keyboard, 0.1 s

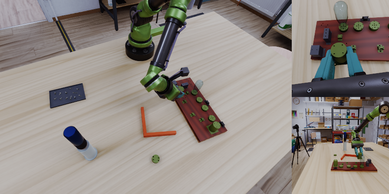R 175 512 384, 61 71 36, 51 0 -86, 29. Camera 588, 6 83 56, 100 -7 0

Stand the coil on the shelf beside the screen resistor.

> d5 f5 w4 i1 e2 l2 x28
